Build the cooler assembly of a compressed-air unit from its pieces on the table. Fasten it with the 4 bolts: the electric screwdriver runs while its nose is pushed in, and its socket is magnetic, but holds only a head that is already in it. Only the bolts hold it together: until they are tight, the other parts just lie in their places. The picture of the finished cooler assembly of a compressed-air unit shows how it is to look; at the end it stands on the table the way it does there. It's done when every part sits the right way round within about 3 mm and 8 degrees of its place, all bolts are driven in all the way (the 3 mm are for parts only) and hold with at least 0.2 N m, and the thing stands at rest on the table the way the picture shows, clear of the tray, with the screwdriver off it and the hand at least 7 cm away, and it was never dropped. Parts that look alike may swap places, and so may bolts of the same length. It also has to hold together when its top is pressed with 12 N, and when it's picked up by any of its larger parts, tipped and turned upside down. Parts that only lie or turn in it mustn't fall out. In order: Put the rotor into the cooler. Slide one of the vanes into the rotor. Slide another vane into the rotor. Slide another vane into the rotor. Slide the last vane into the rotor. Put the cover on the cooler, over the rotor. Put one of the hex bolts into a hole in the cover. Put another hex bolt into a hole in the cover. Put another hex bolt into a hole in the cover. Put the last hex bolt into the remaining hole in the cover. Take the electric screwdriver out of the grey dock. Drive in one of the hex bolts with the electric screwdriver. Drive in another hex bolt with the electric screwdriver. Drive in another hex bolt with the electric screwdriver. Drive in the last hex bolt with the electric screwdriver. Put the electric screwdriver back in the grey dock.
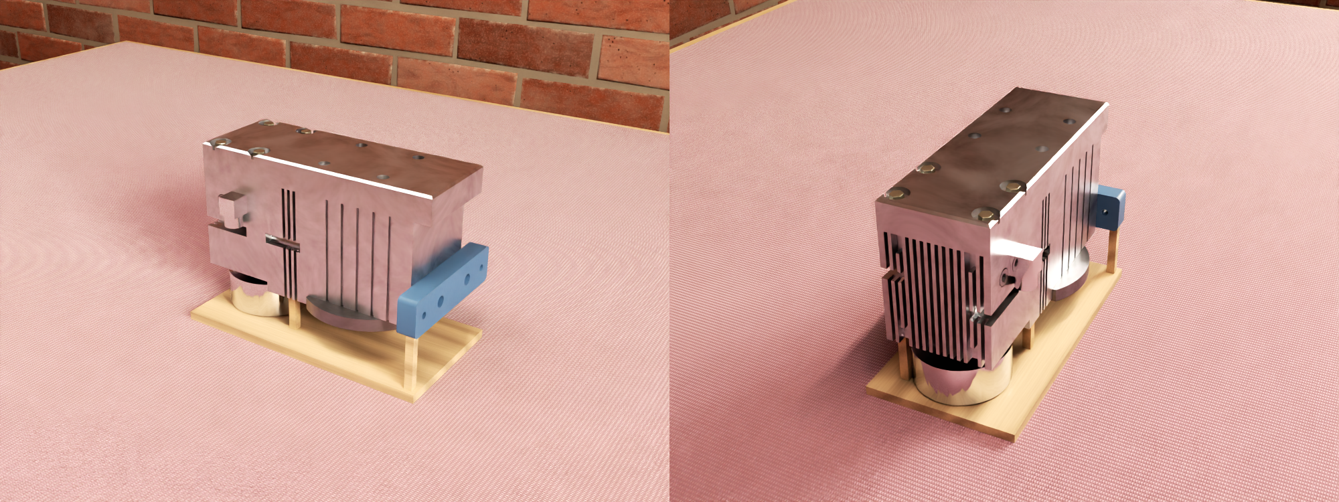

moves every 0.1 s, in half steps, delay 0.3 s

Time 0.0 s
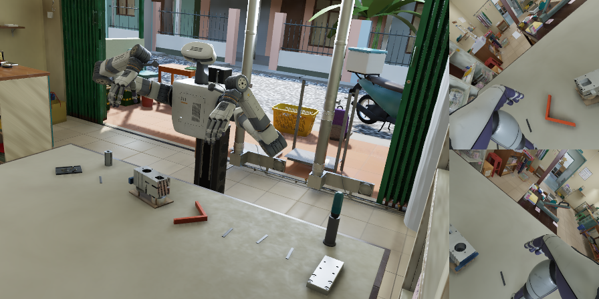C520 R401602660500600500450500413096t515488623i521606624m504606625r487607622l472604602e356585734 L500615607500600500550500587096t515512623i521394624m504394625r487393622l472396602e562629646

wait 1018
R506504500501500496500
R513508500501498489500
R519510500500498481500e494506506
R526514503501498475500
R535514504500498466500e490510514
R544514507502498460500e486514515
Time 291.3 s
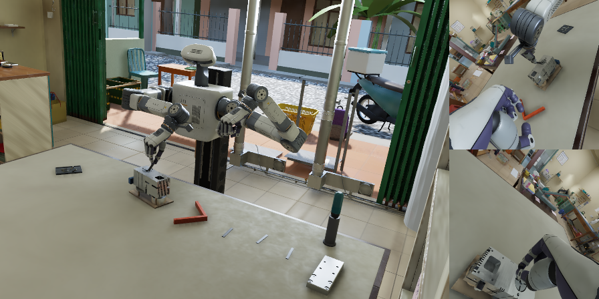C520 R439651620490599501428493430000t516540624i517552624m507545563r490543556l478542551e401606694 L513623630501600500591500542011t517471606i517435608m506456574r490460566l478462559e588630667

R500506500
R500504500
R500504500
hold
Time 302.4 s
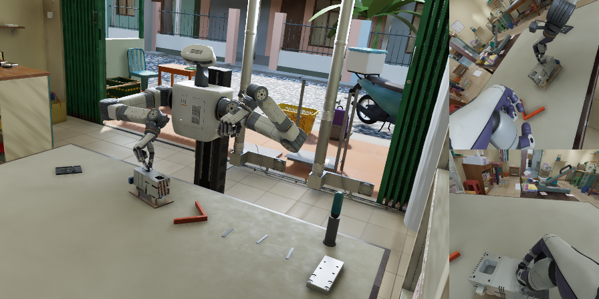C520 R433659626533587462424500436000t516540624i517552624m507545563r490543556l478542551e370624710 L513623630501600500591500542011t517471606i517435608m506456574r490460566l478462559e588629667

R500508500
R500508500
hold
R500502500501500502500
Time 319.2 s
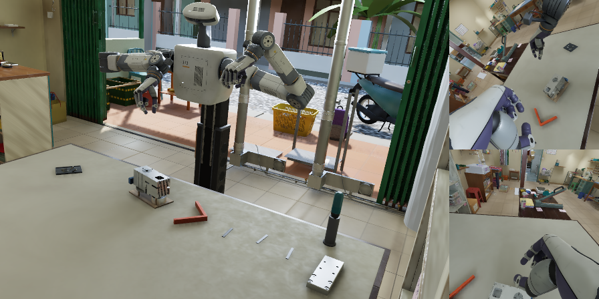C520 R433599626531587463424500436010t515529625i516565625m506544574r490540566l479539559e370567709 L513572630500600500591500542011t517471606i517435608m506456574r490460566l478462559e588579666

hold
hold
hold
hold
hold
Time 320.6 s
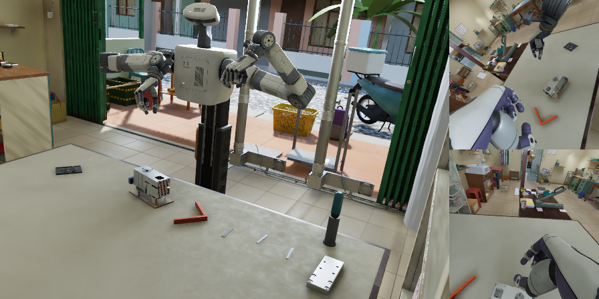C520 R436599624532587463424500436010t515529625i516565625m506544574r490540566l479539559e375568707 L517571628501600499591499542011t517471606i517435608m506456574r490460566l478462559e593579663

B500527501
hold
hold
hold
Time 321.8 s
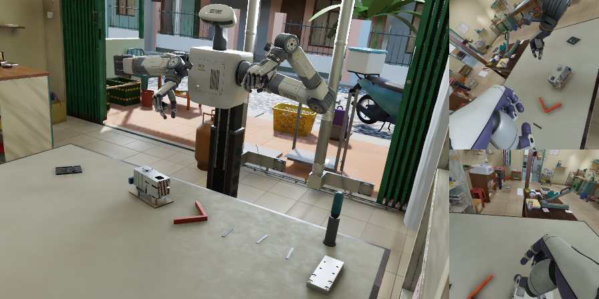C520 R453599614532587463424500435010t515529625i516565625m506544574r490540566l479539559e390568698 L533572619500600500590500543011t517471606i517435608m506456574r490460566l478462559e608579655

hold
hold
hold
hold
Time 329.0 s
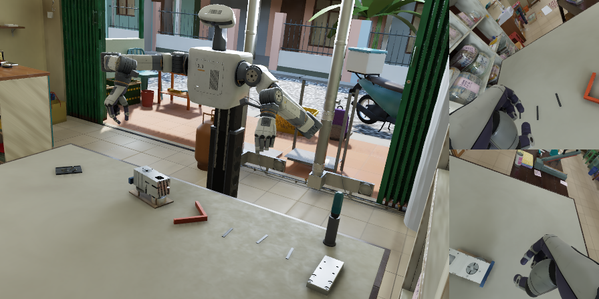C520 R401615641534594507427532439010t515529625i516565625m506544574r490540566l479539559e367570728 L542626590500600501511499599010t517471606i518435608m506456574r490460566l478462559e600613664

L508526466499460498500
L508524466498460499500
L508524464498460499500
L510524464500460500500
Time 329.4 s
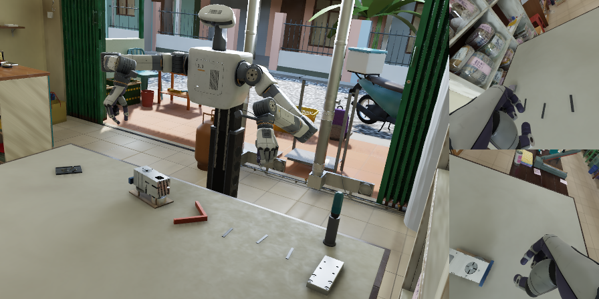C520 R401615641534594507427532439010t515529625i516565625m506544574r490540566l479539559e367570728 L544632583500600500486500599010t517471606i518435608m506456574r490460566l478462559e595616661

L510524465499460498500
L510524465498462499500
L509524468498462499500
L511524467499462498500
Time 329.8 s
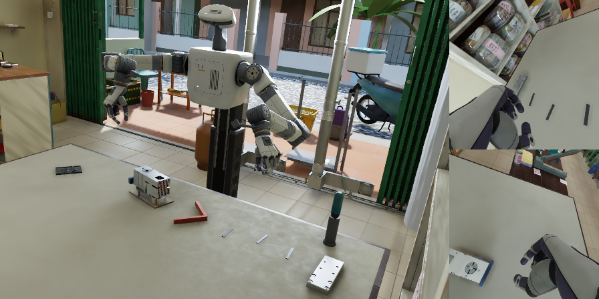C520 R401615641534594507427531439010t515529625i516565625m506544574r490540566l479539559e367570728 L545637575501600500459501591010t517470606i518435608m506456574r490460566l478462559e587619656

L510526465499462498500
L510534465498464501500
L510548470498472501500
L507564475499480498500
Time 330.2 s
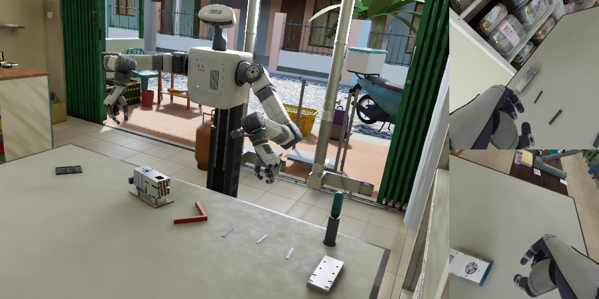C520 R401615641534594507427531439010t515529625i516565625m506544574r490540566l479539559e367570728 L548643567502600499433502574010t517470606i518435608m506456574r490460566l478462559e575621650

L504580480499488498500
L503594482
L504606486498498501500
L505606488e480514508
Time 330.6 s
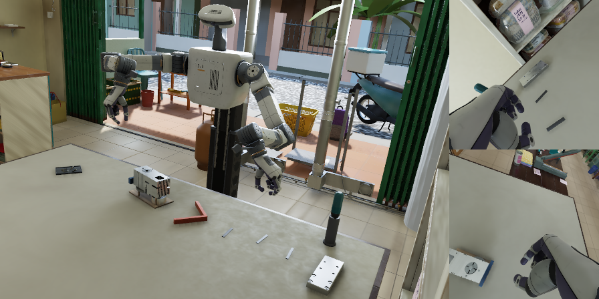C520 R401615641534594507427531439010t515529625i516565625m506544574r490540566l479539559e367570728 L550654561502600499420502560010t517470606i518435608m506456574r490460566l478462559e568624649

L503598491
L504574493
L501554498
L499532498
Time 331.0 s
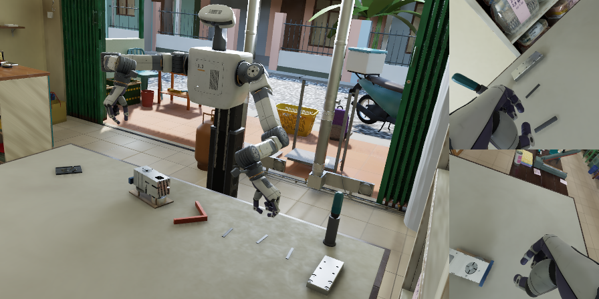C520 R401615641534594507427531439010t515529625i516565625m506544574r490540566l479539559e367570728 L550675558502600499419502559010t517470606i518435608m506456574r490460566l478462559e563627650

hold
hold
hold
L502500499
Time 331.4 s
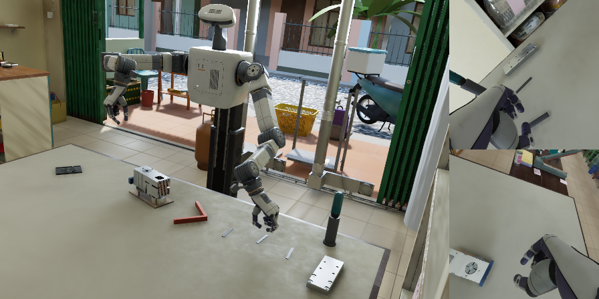C520 R401615641534594507427532439010t515529625i516565625m506544574r490540566l479539559e367570728 L551685557502600499419502559010t517470606i518435608m506456574r490460566l478462559e561628650

hold
hold
hold
hold
hold
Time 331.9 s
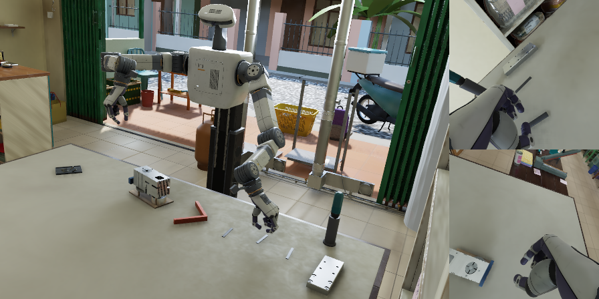C520 R401615641534594507427532439010t515529625i516565625m506544574r490540566l479539559e367570728 L551685557502600499419502559010t517470606i518435608m506456574r490460566l478462559e561628650

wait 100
L500504500
L498510501
L499516502
L501524502502502499500
L501530502
L500528500500502500500
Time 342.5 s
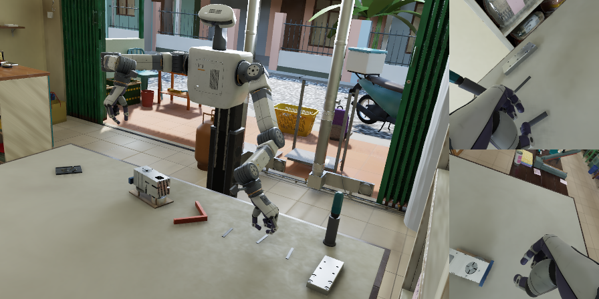C520 R401615641534594507427532439010t515529625i516565625m506544574r490540566l479539559e367570728 L550687557502600499419502559010t517470606i518435608m506456574r490460566l478462559e560628651

L501522502
L501516502
L500512500
hold
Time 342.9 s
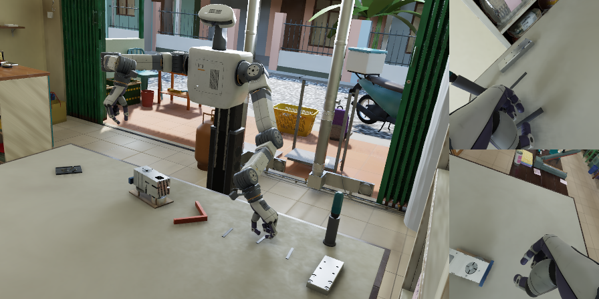C520 R401615641534594507427532439010t515529625i516565625m506544574r490540566l479539559e367570728 L551692558502600499420502560010t517470606i518435608m506456574r490460566l478462559e558629651

hold
hold
hold
hold
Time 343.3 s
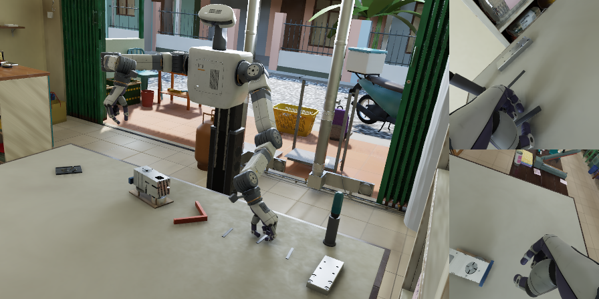C520 R401615641534594507427532439010t515529625i516565625m506544574r490540566l479539559e367570728 L551694558502600499420502560010t517470606i518435608m506456574r490460566l478462559e558629651

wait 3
L500502500
hold
L498504501
L500504500
L500504500
L500504500t500497500i500503500
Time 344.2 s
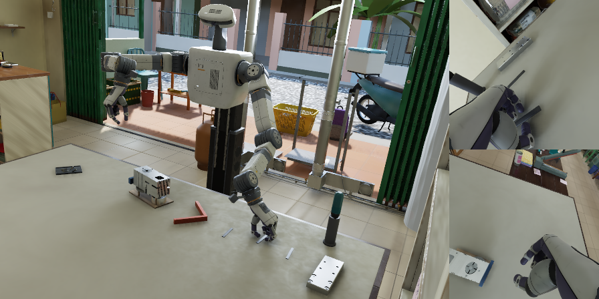C520 R401615641534594507427532439010t515529625i516565625m506544574r490540566l479539559e367570728 L551694558502600499420502560010t517470606i518435608m506456574r490460566l478462559e558629651

L500506500t500498499i500502499r500500499l501499500
Lt501496498i501504498m500500497r500500497l501499498
Li501504499
Lm500500497r500500497l501500497
Lt500498500m500500497r500500497
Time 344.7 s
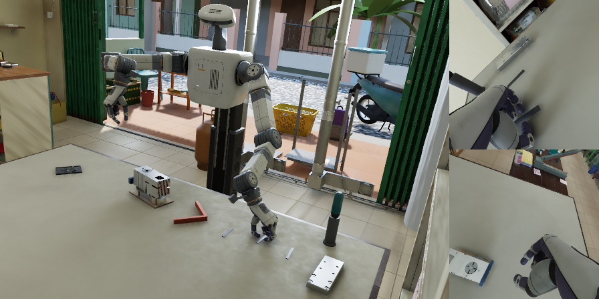C520 R401615641534594507427531439010t515529625i516565625m506544574r490540566l479539559e367570728 L550695558502600499420502560007t517469606i518437607m506456574r490460566l479461559e557629651

Lt500498500i500502500m500500497r500500497l500500498
Lt500498500i500502500m500500497r500500497l500500498
L498504501t500498500i500502500m500500497r500499497l500500498
Lt500498500i500502500m500500497r500499497l500499498
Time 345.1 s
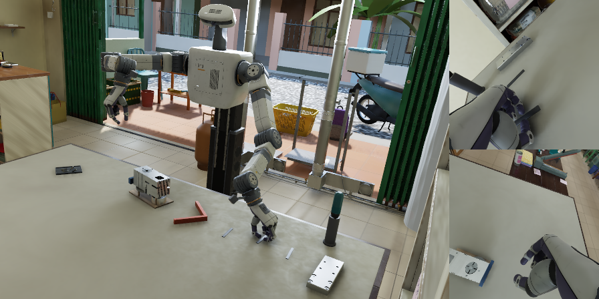C520 R401615641534594507427531439010t515529625i516565625m506544574r490540566l479539559e367570728 L551695558502600499420502560002t518466604i519440606m506456569r490460562l479461556e557629651

Lt500499501m500500497
Lt500499500i500502500m500499498r500499498l500499499
L501506502t500499500l500499499
Lt500498500i500503500r500499499
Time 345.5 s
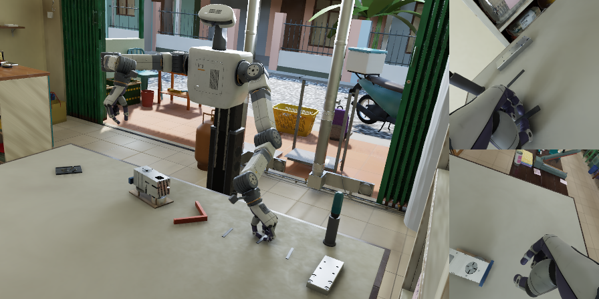C520 R401615641534594507427531439010t515529625i516565625m506544574r490540566l479539559e367570728 L551695558502600499420502560000t518463605i519442606m506456566r490459558l479460553e557629650

Lr500499499
hold
L498506501t500498499
hold
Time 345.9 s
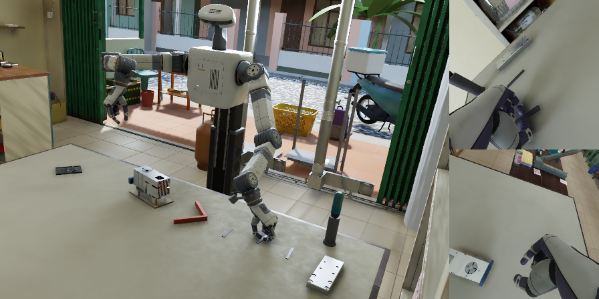C520 R401615641534594507427531439010t515529625i516565625m506544574r490540566l479539559e367570728 L551695558502600499420503560000t518463605i518442606m506455564r490458557l478459552e557629651

hold
Li501503499e465522517
hold
Lt500497499
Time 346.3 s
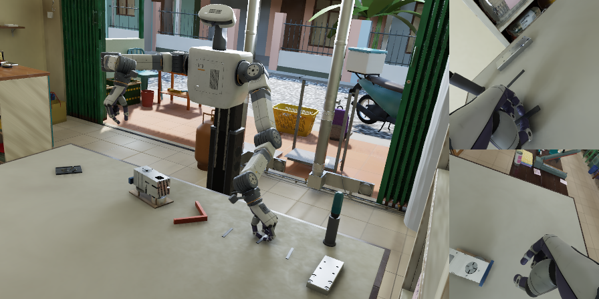C520 R401615641534594507427531439010t515529625i516565625m506544574r490540566l479539559e367570728 L551695558502600499420503560000t518463605i519442607m506455564r490458557l478459552e557629650

L501506502
hold
hold
hold
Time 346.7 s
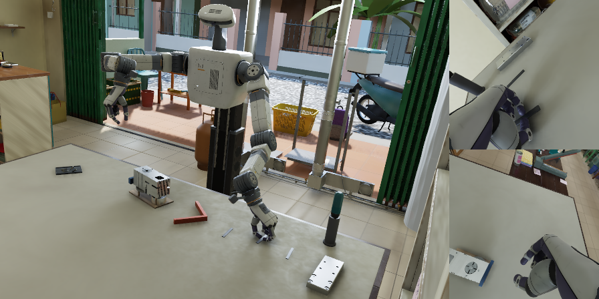C520 R401615641534594507427531439010t515529625i516565625m506544574r490540566l479539559e367570728 L551695558502600499420503560000t518463605i519442607m506455564r490458557l478459552e553631652

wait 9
R501500498 L500504500
R505500494502498501500 L500500500
R508500491504498501500 L498492501
R514502485508500500500 L499478502
R518502482510500499500 L497460503499500502500i500504499
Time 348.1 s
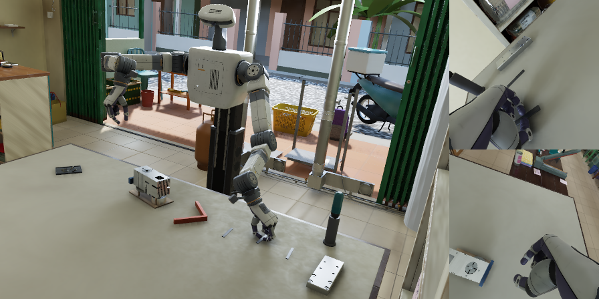C520 R401615641534594507427532439010t515529625i516565625m506544574r490540566l479539559e367570728 L551695558502600499420502560000t518463605i519442607m506455564r490458557l478459552e553631652

R523500478513498500500 L491442505497502503500
R526500475515498500500 L486430509495504506500
R529502472516498499500 L478416511494504508500
R529504470515498500500 L477408515494504508500
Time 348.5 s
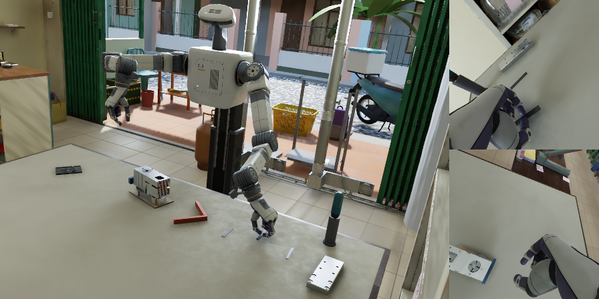C520 R404615638534593513428535441010t515529625i516565625m506544574r490540566l479539559e369569723 L550689558501600498420502560000t518463605i519443607m506455564r490458557l478459552e555632653

R527504473515498500500 L474404518492506509500
R525504473515498500500 L474406523493506511500e521500508
R527502473515498500500 L468410525493506511500
R527502471515500500500 L460420527493506511500
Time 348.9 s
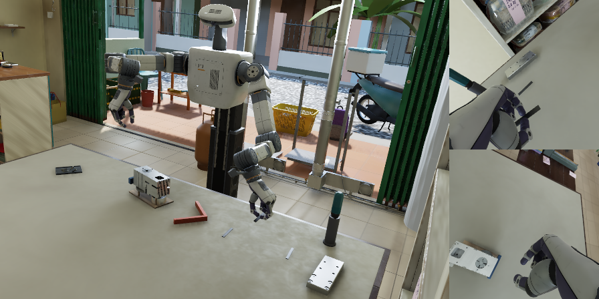C520 R410616633534591524429542444010t515529625i516565625m506544574r490540566l479539559e376568713 L545671561496600494422501562000t518463605i518443608m506455564r490458557l478459552e559633656

R525504473515500500500 L448438535491506511500
R525504473515498500500 L436458543491508513500
R525504473515498500500 L424474551490508514500
R525504473515498500500 L418486554490508514500e482524531
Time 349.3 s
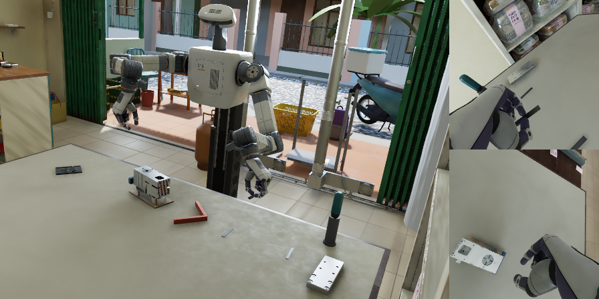C520 R415616627535587534429548448010t515529625i516565625m506544574r490540566l479539559e385568703 L538654566488599488425499566000t518463605i518443608m506455564r490458557l478459552e562634658

R526506475515498500500 L413492556490508514500
R526508477513498500500 L413492556490508514500
R523510485511500501500 L413494556488508514500
R517514495506500500500 L413496556488508514500i501504498
